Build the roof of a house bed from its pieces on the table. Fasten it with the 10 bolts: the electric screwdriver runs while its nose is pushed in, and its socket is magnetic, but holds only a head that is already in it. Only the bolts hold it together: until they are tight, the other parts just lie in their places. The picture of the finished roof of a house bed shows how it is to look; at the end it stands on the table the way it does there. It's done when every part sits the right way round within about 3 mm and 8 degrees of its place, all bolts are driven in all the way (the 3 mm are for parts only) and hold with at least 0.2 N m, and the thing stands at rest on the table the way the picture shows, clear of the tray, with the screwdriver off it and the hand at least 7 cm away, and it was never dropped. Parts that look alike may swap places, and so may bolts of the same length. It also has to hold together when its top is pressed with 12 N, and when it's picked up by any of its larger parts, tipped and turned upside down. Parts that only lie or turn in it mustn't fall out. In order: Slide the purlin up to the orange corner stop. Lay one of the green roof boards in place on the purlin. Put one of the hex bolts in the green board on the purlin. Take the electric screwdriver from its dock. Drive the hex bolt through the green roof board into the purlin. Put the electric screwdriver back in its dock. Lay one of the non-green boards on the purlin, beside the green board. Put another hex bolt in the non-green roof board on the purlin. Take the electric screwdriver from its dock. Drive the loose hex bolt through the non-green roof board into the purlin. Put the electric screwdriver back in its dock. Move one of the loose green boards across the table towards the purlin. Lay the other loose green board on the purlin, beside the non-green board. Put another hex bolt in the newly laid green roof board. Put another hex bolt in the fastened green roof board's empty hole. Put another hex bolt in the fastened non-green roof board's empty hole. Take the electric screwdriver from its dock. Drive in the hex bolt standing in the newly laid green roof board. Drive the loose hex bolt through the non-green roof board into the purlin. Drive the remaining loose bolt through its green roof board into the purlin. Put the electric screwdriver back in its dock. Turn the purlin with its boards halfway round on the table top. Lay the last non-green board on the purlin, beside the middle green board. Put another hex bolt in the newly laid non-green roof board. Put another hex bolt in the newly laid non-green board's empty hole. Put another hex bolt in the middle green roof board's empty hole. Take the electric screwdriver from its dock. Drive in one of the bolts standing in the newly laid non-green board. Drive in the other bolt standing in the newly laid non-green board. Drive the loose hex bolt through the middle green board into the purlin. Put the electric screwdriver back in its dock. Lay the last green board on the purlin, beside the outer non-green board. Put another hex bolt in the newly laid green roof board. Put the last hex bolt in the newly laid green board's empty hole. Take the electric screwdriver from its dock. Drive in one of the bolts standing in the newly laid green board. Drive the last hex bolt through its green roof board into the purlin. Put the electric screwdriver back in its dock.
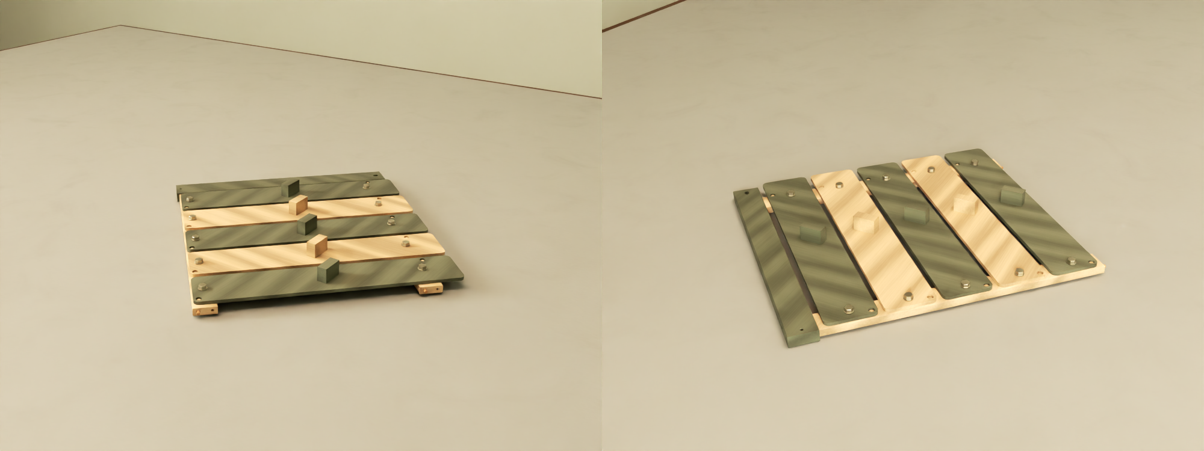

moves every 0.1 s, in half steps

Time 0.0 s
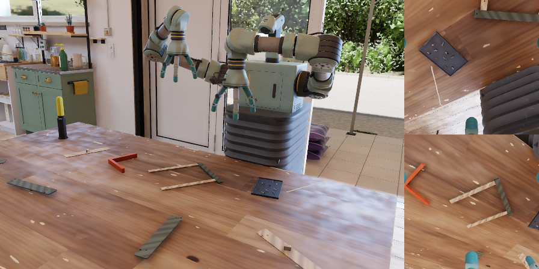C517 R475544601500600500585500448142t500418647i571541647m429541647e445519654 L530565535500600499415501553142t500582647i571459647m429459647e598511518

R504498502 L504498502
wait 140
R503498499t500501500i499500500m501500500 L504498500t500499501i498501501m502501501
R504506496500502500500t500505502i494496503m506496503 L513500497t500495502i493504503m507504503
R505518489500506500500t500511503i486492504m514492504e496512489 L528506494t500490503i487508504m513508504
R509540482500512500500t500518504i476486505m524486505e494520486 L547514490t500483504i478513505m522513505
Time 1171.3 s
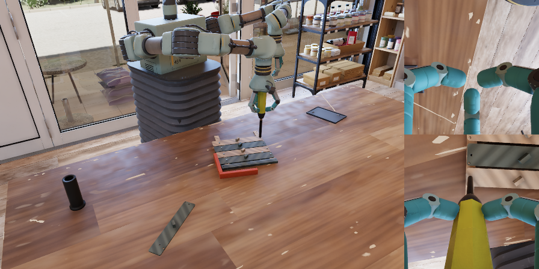C530 R553634523500600498405500532025t500478632i518509631m484511630e486562505 L579623595500600499407501537015t500515632i513492633m486492633e598563662

Ri482491487m515490488
hold
hold
hold
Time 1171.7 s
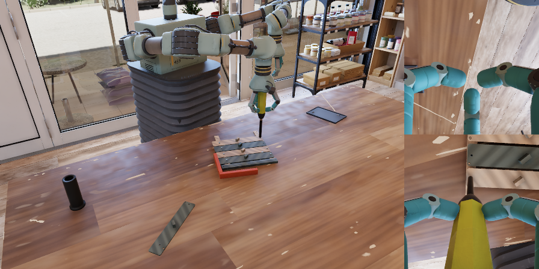C530 R553634523500600498405500532025t500478632i518510631m484511630e487562505 L579623595500600499407501537015t500515632i513492633m486492633e598563662

hold
hold
R494530499
R494532499
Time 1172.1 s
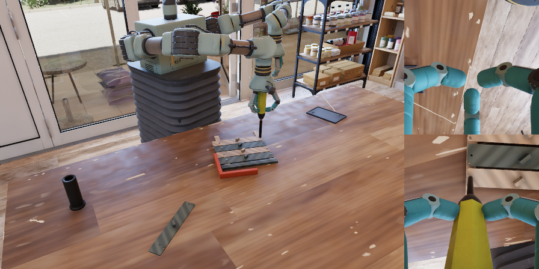C530 R552634523500600498405500532025t500478632i518510631m484511630e486562505 L579623595500600499407501537015t500515632i513492633m486492633e598563662

hold
hold
hold
R494530499
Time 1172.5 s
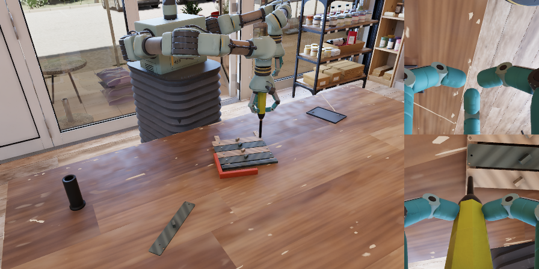C530 R552634523500600498405500532025t500478632i518510631m484511630e486562505 L579623595500600499407501537015t500515632i513492633m486492633e598563662

hold
hold
R494530499
R494532499
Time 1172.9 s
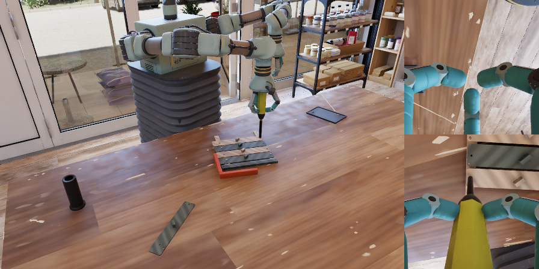C530 R552634523500600499405500532025t500478632i518509631m484511630e486562505 L579623595500600499407501537015t500515632i513492633m486492633e598563662

hold
hold
hold
hold
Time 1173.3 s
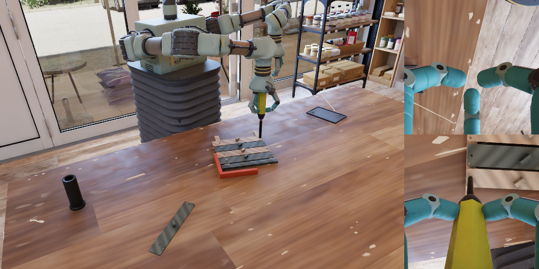C530 R552634523500600499405500532025t500478632i518510631m484511630e486562505 L579623595500600499407501537015t500515632i513492633m486492633e598563662

hold
hold
hold
hold
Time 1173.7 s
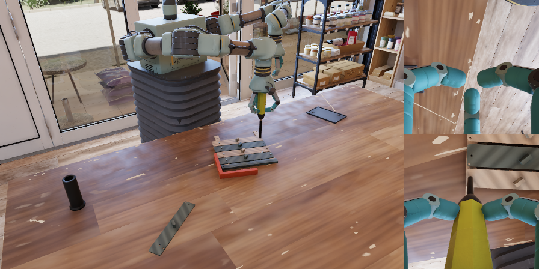C530 R552634523500600499405500532025t500478632i518509631m484511630e486562505 L579623595500600499407501537015t500515632i513492633m486492633e598563662

R492530499
hold
hold
R494530499
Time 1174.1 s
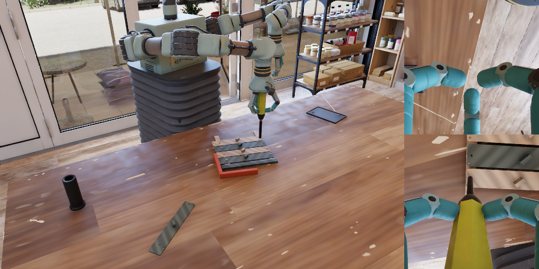C530 R552634523500600499405501531025t500478632i518509631m485511630e486562505 L579623595500600499407501537015t500515632i513492633m486492633e598563662

hold
hold
hold
R494532501
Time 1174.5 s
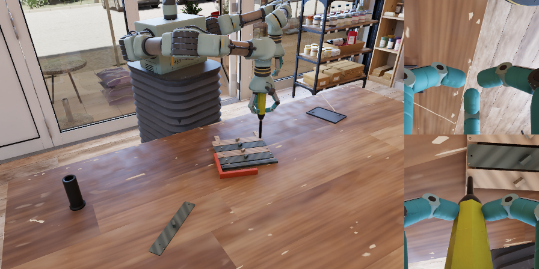C530 R552635523500600499405501531025t500478632i518509631m485511630e486562505 L579623595500600499407501537015t500515632i513492633m486492633e598563662

hold
hold
hold
hold
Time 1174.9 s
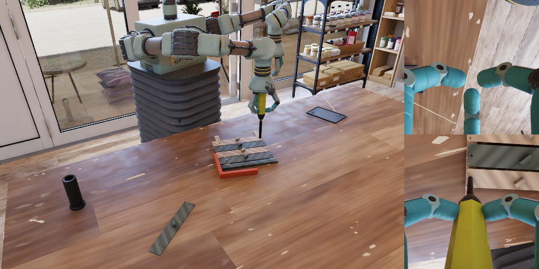C530 R552635523500600498405501531025t500478632i518509631m485511630e486562505 L579623595500600499407501537015t500515632i513492633m486492633e598563662

hold
hold
hold
hold
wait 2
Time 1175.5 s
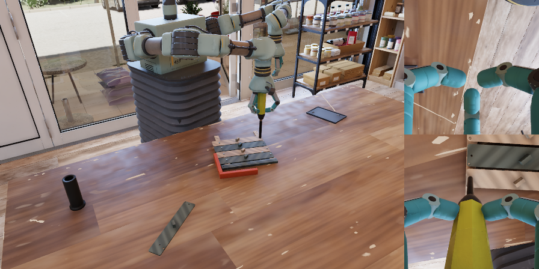C530 R552635523500600498405501531025t500478632i518509631m485511630e486562505 L579623595500600499407501537015t500515632i513492633m486492633e598563662

hold
hold
hold
hold
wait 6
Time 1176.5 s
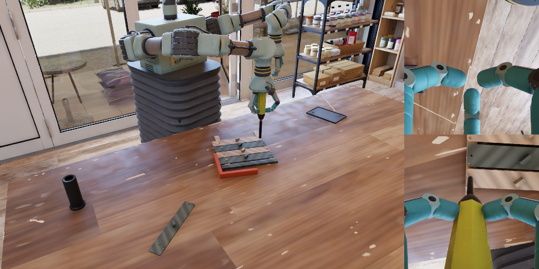C530 R552635523500600498405501531025t500478632i518509631m485511630e486562505 L579623595500600499407501537015t500515632i513492633m486492633e598563662

hold
hold
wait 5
R494526499t500513493i484492489m513490490
R496512498t500512493i485493490m512491491
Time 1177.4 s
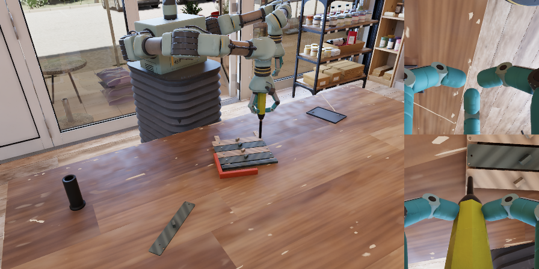C530 R552635523500600498405501531025t500478632i518509631m485511630e486562505 L579623595500600499407501537015t500515632i513492633m486492633e598563662

R498500498t500511494i486493491m511492492
R498492500t500510494i487493491m510492492
R496488502
Ri488493491m510492492
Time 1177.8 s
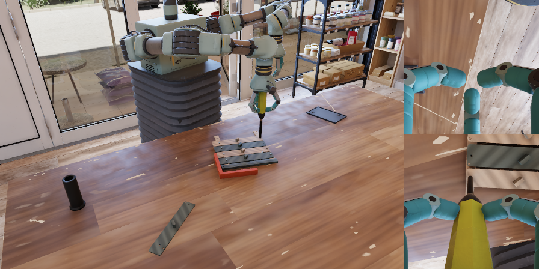C530 R553633523499600499405499531025t500478632i518510631m485511631e486561505 L579623595500600499407500537015t500515632i513492633m486492633e598563662

hold
R496496500i488494492m509493493
Rt500509495
Ri489494492
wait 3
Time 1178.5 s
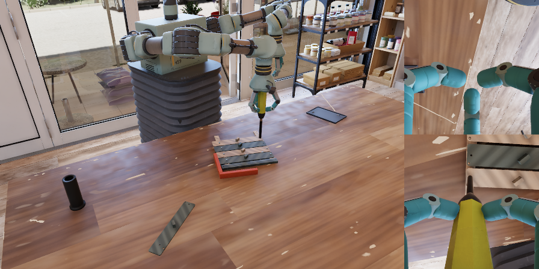C530 R553633523499600499405500531025t500478632i518510632m485511631e486561505 L579623595500600499407501537015t500515632i513492633m486492633e598562662

hold
hold
hold
hold
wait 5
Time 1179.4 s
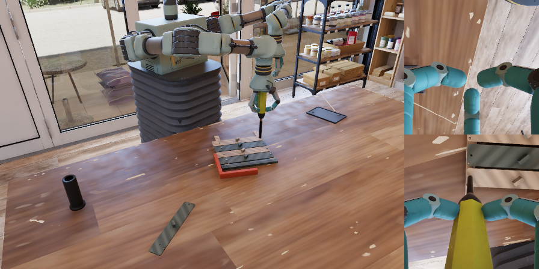C530 R553633523499600499405500531025t500478632i518510632m485511631e486561505 L579623595500600499407501537015t500515632i513492633m486492633e598563662

R494498497506500499500
R491500489512500497500
R486502475521502492500
R483502465529502489500
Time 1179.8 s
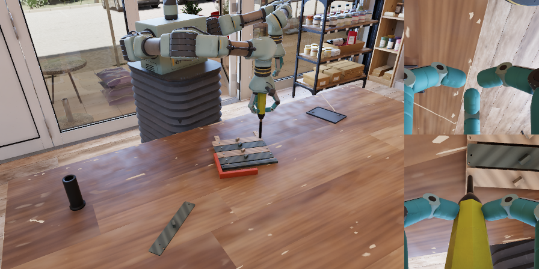C530 R552633521501600505405500531025t500478632i518509632m485511631e483563502 L579623595500600499407501537015t500515632i513492633m486492633e598562662

R480506458535500487500
R478510456537500486500
R478512458537500485500
R480514460537500486500i490493492
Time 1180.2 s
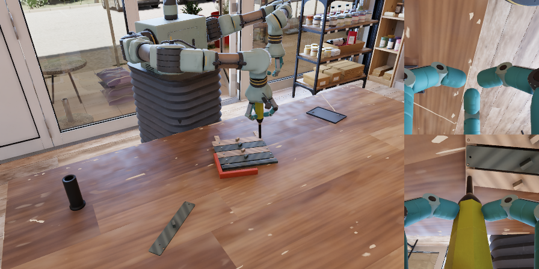C530 R549635514511595528405501532025t500478632i517510631m484510631e472572494 L579623595500600499407501537015t500515632i513492633m486492633e598563662

R483512469529500489500m510494493
R488504481518500494500
R493494493508500497500
R496486500
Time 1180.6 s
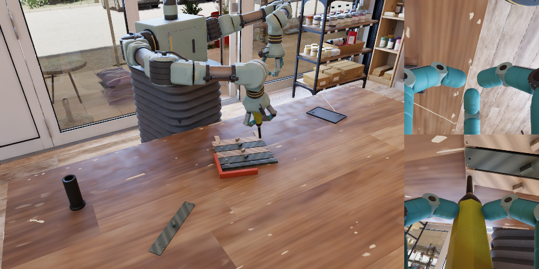C530 R547636510516590542405502532025t500478632i518509631m485511631e467577491 L579623595500600499407500537015t500515632i513492633m486492633e598563663

R497480506496500502500
R499478510490500503500
R503474514482500506500
R507468515475500508500
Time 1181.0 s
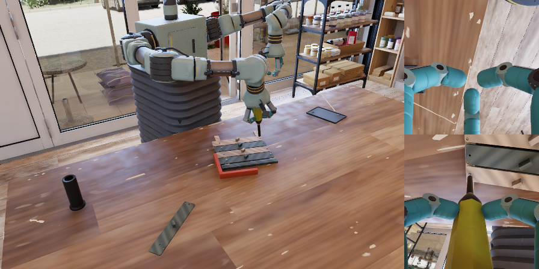C530 R547633511514592537405501532025t500478632i518509632m485511631e469574492 L579623595500600499407501537015t500515632i513492633m486492633e598563663

R510464503467500513500
R508468479463500515500
R505472451463500514500
R502478434465500513500
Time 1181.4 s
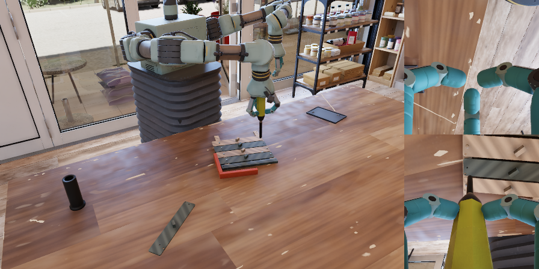C530 R549628507505599516405500532025t500478632i518509632m485511631e476563497 L579623595500600499407501537015t500515632i513492633m486492633e598563662

R498484436471500511500
R498492452477500508500
R498500474484500505500
R499504490
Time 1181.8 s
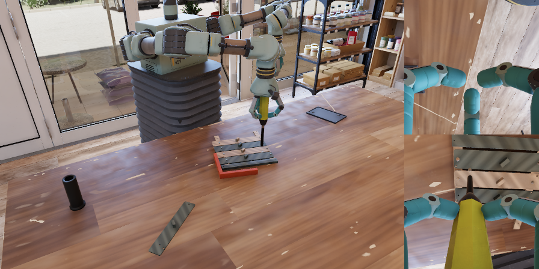C530 R549627497499600500405499532025t500478632i518509632m485511631e480559501 L579623595500600499407501537015t500515632i513492633m486492633e598563662

R498504498
R498504500
hold
hold
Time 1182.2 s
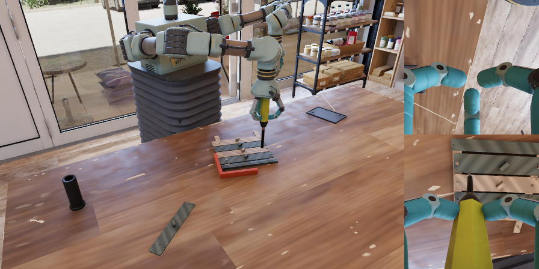C530 R550628496499600499405499532025t500478632i518509632m485511631e480560501 L579623595500600499407501537015t500515632i513492633m486492633e598563662

hold
hold
hold
hold
hold
R496496500
Ri490493492
hold
hold
hold
hold
hold
hold
hold
hold
hold
hold
hold
Rm510494492
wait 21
Ri490492492
Rm509493492
hold
hold
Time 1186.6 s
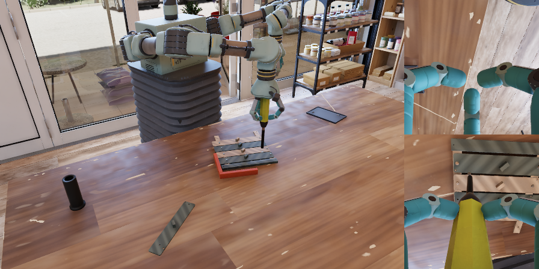C530 R550628496499600499405499532025t500478632i518509632m485511631e480560501 L579623595500600499407501537015t500515632i513492633m486492633e598563662

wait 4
R496500500
R498504498500498498500
R498508498
R498510498
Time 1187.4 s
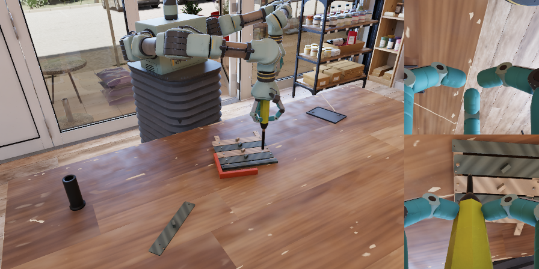C530 R550630496500600499405500531025t500478632i518509632m485511631e480561500 L579623595500600499407501537015t500515632i513492633m486492633e598563662

R496510500
R496510500
R496508500
R498508500
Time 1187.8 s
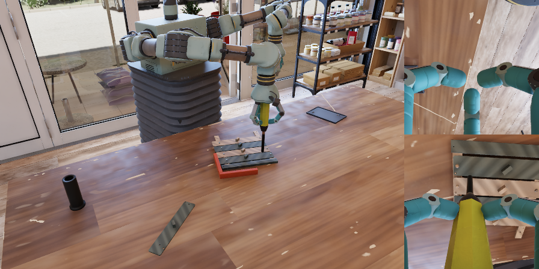C530 R550633496500600499405500531025t500478632i518509631m485511631e480562500 L579623595500600499407501537015t500515632i513492633m486492633e598563662

R498508500
R496510500
R496510500
hold
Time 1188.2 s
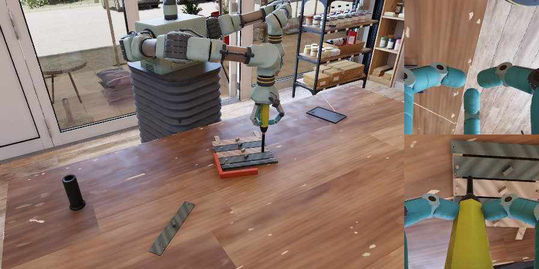C530 R550633496500600499405500531025t500478632i518509631m485511631e480563500 L579623595500600499407501537015t500515632i513492633m486492633e598563662

hold
R496506500
R496506500
hold
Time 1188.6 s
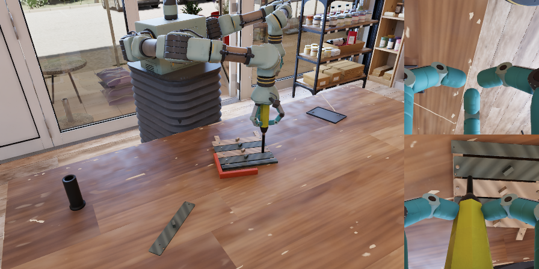C530 R550634496500600499405500531025t500478632i518509631m485511631e480563500 L579623595500600499407501537015t500515632i513492633m486492633e598563662

R496508500
Ri490493493
hold
R496506498
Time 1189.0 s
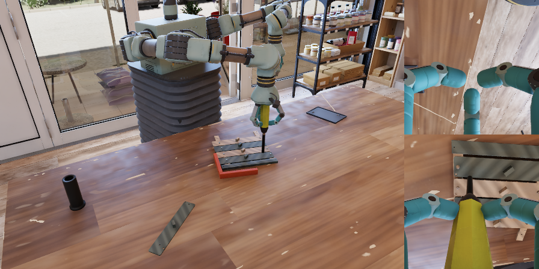C530 R550634496500600499405500531025t500478632i518509631m485511631e480564500 L579623595500600499407501537015t500515632i513492633m486492633e598563662

R496508500
hold
hold
hold
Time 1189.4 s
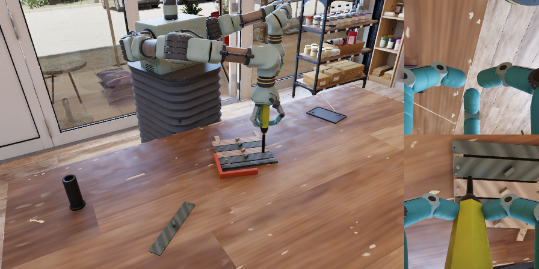C530 R550634496500600499405500531025t500478632i518509631m485511630e480564500 L579623595500600499407501537015t500515632i513492633m486492633e598563662

R494508501
hold
hold
hold
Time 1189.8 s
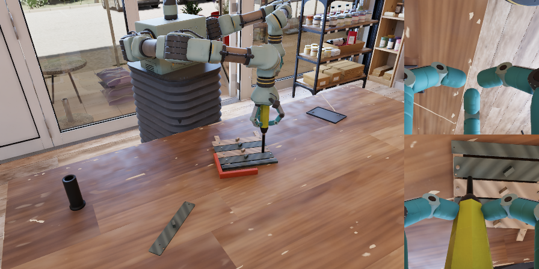C530 R550634496500600499405501531025t500478632i518509631m485511630e480564500 L579623595500600499407501537015t500515632i513492633m486492633e598563662

R496508500
hold
hold
hold
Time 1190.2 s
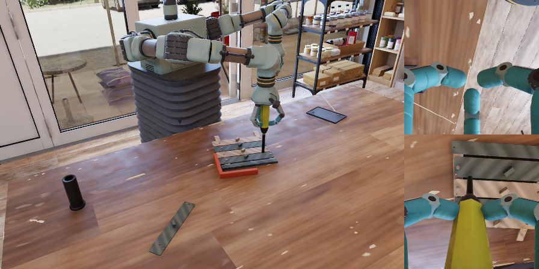C530 R550634496500600499405501531025t500478632i518509631m485511630e480564500 L579623595500600499407501537015t500515632i513492633m486492633e598563662

hold
Re509500505
hold
R496502500
